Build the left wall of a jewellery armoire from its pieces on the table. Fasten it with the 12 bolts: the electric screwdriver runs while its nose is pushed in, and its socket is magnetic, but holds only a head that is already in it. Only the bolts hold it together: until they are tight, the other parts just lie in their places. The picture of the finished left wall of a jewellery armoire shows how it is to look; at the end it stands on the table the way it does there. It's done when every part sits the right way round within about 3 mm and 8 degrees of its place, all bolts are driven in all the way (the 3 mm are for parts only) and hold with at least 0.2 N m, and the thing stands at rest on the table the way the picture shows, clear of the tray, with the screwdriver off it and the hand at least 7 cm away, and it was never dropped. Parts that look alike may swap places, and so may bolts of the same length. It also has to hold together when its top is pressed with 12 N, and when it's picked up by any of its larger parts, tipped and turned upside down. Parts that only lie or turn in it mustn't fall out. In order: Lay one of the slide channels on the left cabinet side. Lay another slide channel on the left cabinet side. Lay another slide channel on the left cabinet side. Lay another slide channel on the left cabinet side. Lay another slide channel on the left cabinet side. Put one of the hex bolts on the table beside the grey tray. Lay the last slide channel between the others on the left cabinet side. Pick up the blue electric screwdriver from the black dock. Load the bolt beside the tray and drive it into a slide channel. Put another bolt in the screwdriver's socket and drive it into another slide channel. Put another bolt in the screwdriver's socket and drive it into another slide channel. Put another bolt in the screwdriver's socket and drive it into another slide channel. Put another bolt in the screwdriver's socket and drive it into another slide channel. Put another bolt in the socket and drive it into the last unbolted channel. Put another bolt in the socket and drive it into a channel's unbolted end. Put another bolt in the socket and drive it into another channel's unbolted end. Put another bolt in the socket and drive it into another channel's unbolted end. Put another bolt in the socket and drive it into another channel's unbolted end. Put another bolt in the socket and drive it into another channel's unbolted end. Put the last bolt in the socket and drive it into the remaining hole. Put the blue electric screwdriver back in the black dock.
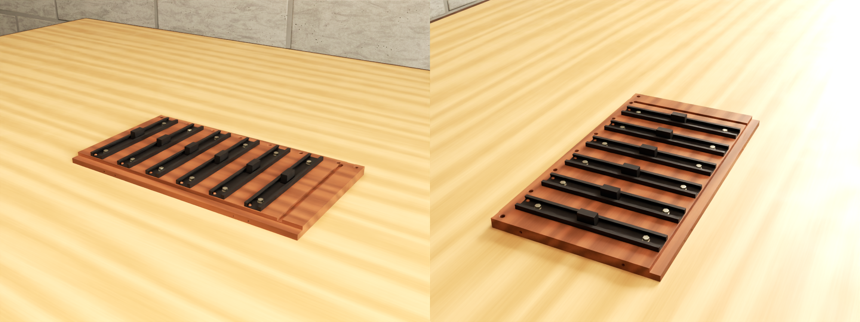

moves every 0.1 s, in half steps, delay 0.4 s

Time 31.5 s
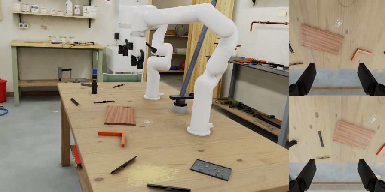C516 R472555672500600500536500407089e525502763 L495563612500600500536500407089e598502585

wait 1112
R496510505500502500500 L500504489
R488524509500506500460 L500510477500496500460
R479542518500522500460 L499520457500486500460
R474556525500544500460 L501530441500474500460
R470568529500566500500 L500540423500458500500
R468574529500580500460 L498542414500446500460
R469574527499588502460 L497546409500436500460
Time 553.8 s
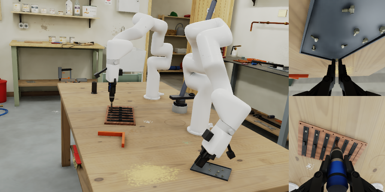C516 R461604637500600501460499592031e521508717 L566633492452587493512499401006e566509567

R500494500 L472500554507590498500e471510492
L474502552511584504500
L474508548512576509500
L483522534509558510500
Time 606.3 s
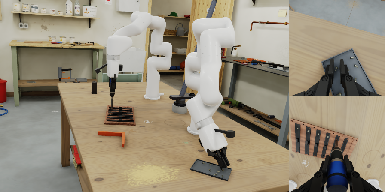C516 R460600648500600501464499593031e519503729 L590634491543574448423500436013e575504574

hold
hold
hold
hold
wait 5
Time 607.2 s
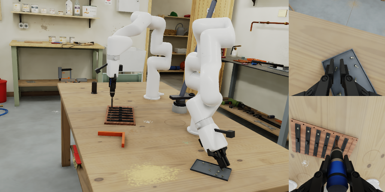C516 R460600648500600501464499593031e519503729 L590634491543574448423500436013e575504574

hold
hold
hold
hold
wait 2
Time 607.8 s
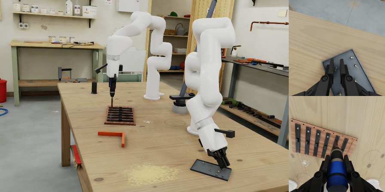C516 R460600648500600501464499593031e519503729 L590634491543574448423500436013e575504574

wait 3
R500500500e507500494 L500504500500498500500
R500506500 L500510500500494500500
R497510501 L500514500500494500500
R497508501 L503512499500496500500
R500502500 L504508501
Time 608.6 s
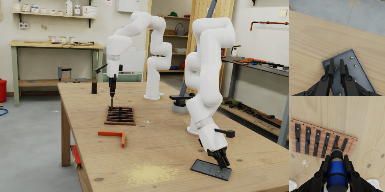C516 R460600648500600501464499593031e519503729 L590634491543574448423500436013e575504574

R500500500 L502506501
hold
R500500500
L500502500
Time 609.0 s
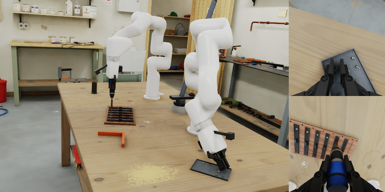C516 R460602648500600501464499593031e520504728 L590636491545574450426500433013e572505572

R500502500
R500502500
hold
hold
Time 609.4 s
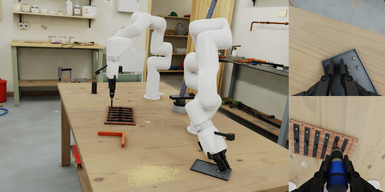C516 R460602648500600501464499593031e520504728 L591637491545574450426500433013e571506571

hold
hold
hold
hold
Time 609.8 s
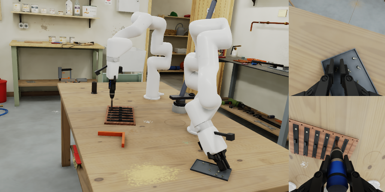C516 R460603648500600501464499593031e520504728 L591637491545574450426500433013e571506571

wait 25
L500502500500500500493
R500500500
R502502501
R503506503
R503508503
R503512503502500501500
R502516505 L498502499502500501497
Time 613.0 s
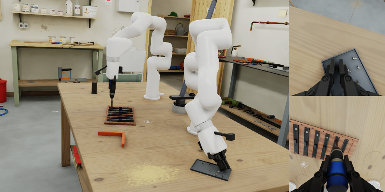C516 R460603648500600501464499593031e520504728 L591637491545574450426500433007e571506571

R502518505
R500516504 L500502500500500500500
hold
hold
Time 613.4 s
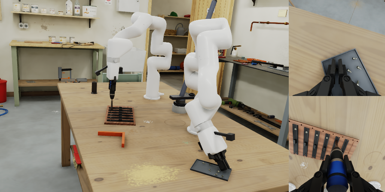C516 R460604648499600500464499593031e520504728 L591637491545574450426500433006e571506571

R502516505
hold
hold
hold
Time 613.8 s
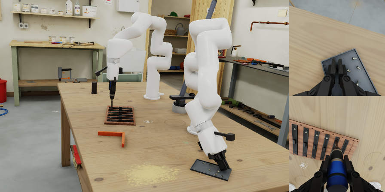C516 R460604648499600500464499593031e520504727 L591637491545574450426500433006e571506571

hold
hold
hold
hold
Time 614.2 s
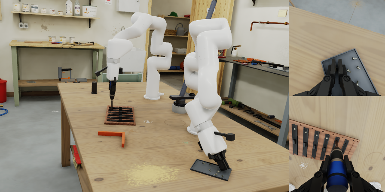C516 R460605648499600500464499593031e520504727 L591637491545574450426500433006e571506571

R500516504
hold
hold
R502516505
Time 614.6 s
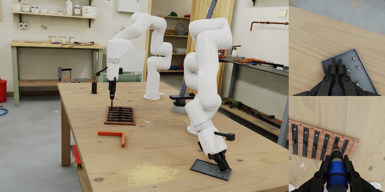C516 R460605648499600500464499593031e520504727 L591637491545574450426500433006e571506571

hold
hold
R502516505
hold
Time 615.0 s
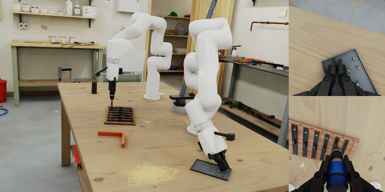C516 R460605648500600501464499593031e520504727 L591637491545574450426500433006e571506571

hold
hold
R502516507
hold
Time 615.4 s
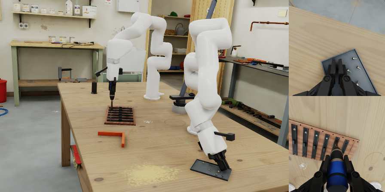C516 R460605648499600501464499593031e520504727 L591637491545574450426500433006e571506571

hold
hold
hold
hold
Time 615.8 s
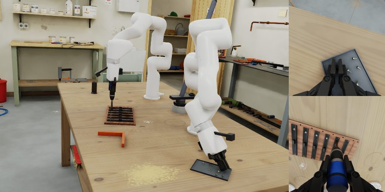C516 R460605648499600500463499593031e520504727 L591637491545574450426500433006e571506571

hold
hold
hold
hold
hold
